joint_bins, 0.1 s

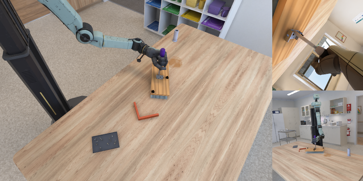R joints 8 19 55 -98 -52 17, 660 -307 198, -11 -99 -4, 99 -11 -5, 0, tips 44 75 124, 27 49 78, 7 48 78, -13 45 71. Torso joints 777. Base. Camera 229 -986 945, 21 59 -78, 94 -34 0

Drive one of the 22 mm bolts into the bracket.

128 128 128 128 128 128 0 128 128 128 128 128 128 128 128 128 128 128 128 128 128 128 128
